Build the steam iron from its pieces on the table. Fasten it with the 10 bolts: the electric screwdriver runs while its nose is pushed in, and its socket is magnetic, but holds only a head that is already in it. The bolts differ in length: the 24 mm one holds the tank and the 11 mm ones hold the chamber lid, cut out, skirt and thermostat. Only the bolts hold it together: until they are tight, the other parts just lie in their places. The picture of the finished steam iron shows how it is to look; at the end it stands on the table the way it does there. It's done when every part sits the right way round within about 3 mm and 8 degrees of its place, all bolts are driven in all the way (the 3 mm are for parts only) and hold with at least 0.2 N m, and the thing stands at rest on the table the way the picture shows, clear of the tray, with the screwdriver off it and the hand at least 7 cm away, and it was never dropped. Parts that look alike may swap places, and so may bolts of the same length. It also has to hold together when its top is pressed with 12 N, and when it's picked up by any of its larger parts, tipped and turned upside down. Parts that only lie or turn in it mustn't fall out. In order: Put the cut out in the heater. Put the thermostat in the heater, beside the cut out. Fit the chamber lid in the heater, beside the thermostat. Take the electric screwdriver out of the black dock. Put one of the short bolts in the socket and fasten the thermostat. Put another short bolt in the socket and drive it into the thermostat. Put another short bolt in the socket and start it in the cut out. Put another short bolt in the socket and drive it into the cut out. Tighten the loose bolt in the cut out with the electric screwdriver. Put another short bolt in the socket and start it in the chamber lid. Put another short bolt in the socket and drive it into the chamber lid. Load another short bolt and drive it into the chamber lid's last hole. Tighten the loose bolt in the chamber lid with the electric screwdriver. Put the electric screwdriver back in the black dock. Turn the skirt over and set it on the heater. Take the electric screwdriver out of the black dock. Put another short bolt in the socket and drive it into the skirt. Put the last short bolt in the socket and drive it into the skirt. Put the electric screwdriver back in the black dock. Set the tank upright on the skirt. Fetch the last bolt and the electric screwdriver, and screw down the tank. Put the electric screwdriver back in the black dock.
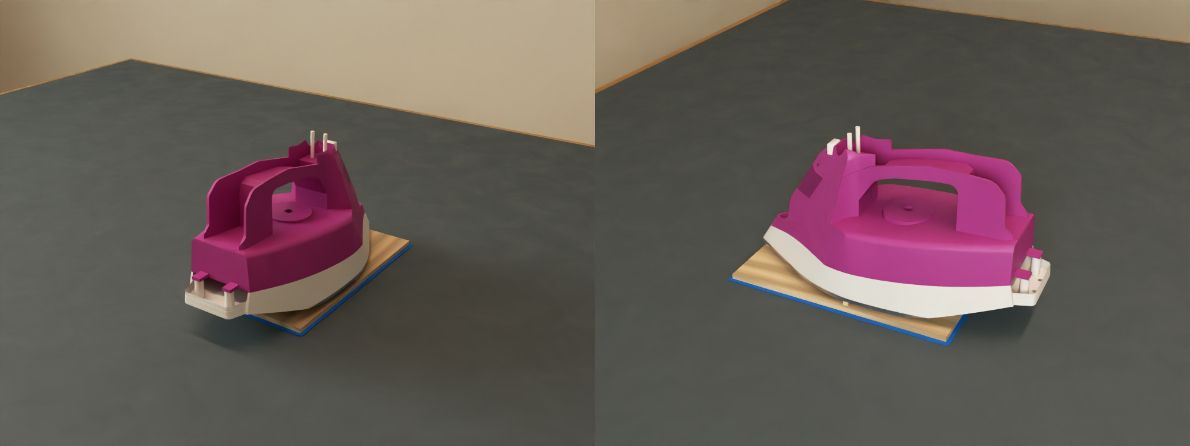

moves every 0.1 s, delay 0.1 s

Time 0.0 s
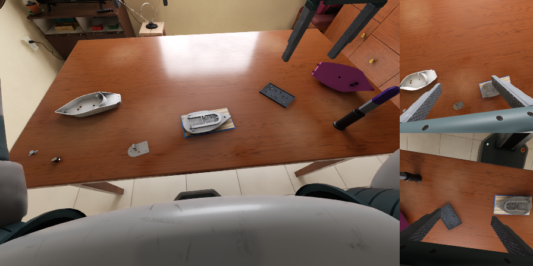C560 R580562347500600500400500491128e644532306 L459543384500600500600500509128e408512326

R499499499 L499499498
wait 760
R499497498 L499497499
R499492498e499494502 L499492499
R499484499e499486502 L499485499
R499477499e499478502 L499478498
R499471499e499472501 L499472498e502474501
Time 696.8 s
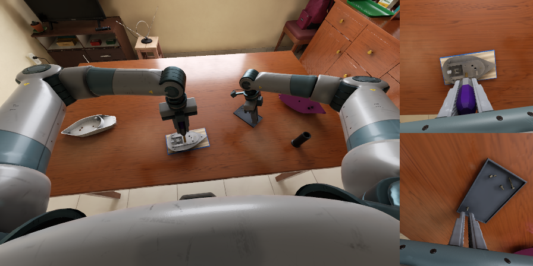C560 R581666363536591482545500589009e620578325 L483638332500600500598500521029e398569326

hold
hold
hold
hold
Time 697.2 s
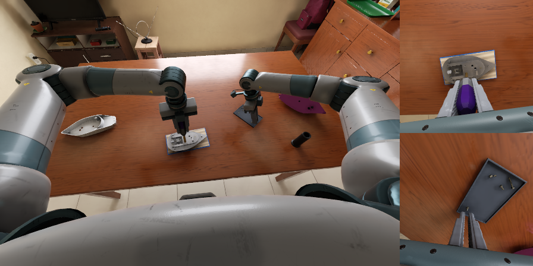C560 R581666363536591482545500589009e620578325 L483638332500600500598500521029e398569326

hold
hold
hold
hold
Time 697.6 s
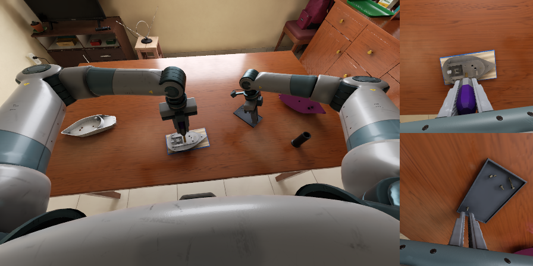C560 R581666363536591482545500589009e620578325 L483638332500600500598500521029e398569326

hold
hold
hold
hold
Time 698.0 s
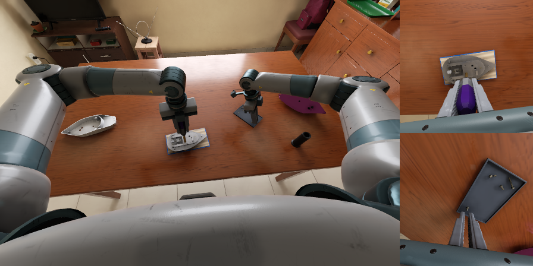C560 R581666363536591482545500589009e620578325 L483638332500600500598500521029e398569326

hold
hold
hold
hold
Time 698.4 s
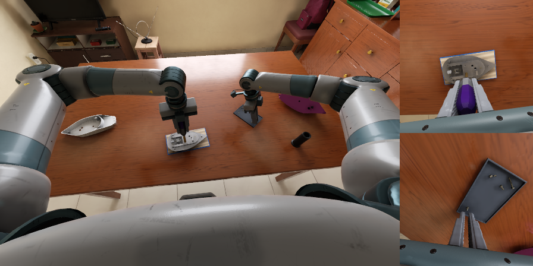C560 R581666363536591482545500589009e620578325 L483638332500600500598500521029e398569326

hold
hold
hold
hold
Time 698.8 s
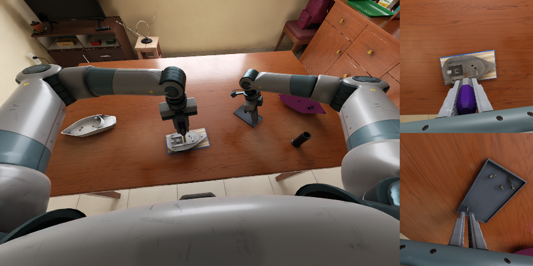C560 R581666363536591482545500589009e620578325 L483638332500600500598500521029e398569326

hold
hold
hold
hold
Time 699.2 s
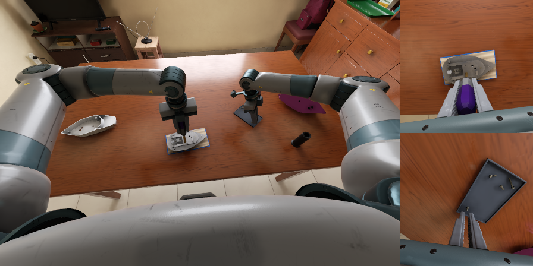C560 R581666363536591482545500589009e620578325 L483638332500600500598500521029e398569326

hold
hold
hold
hold
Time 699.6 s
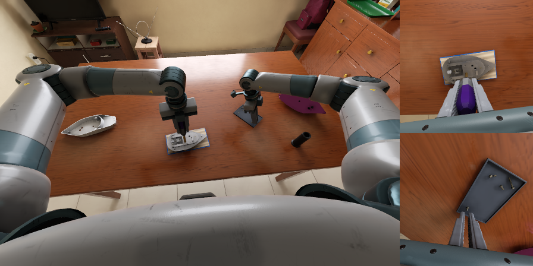C560 R581666363536591482545500589009e620578325 L483638332500600500598500521029e398569326

hold
hold
hold
hold
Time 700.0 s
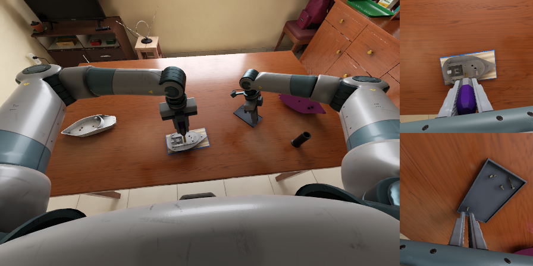C560 R581666363536591482545500589009e620578325 L483638332500600500598500521029e398569326

hold
hold
hold
hold
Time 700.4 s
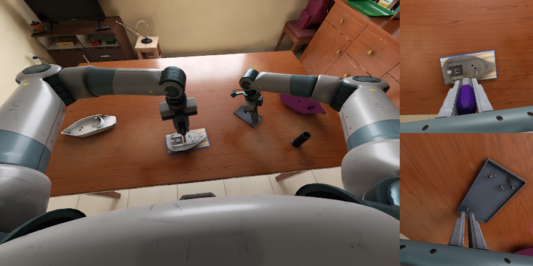C560 R581666363536591482545500589009e620578325 L483638332500600500598500521029e398569326

hold
hold
hold
hold
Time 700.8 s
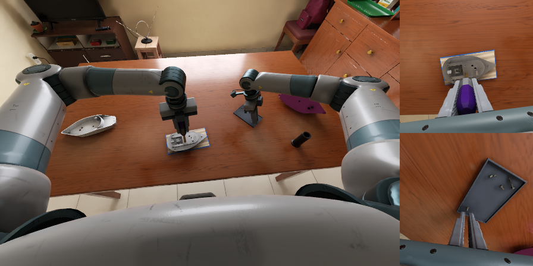C560 R581666363536591482545500589009e620578325 L483638332500600500598500521029e398569326

hold
hold
hold
hold
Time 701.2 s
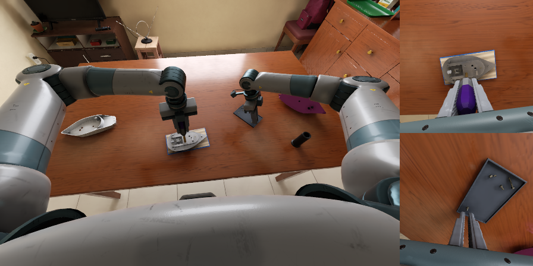C560 R581666363536591482545500589009e620578325 L483638332500600500598500521029e398569326

hold
hold
hold
hold
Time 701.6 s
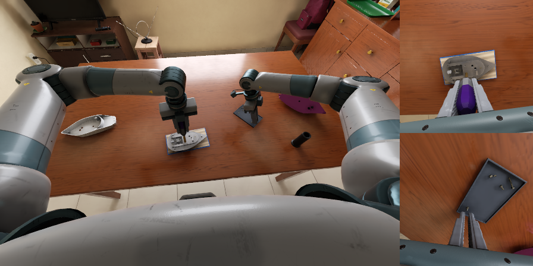C560 R581666363536591482545500589009e620578325 L483638332500600500598500521029e398569326

hold
hold
hold
hold
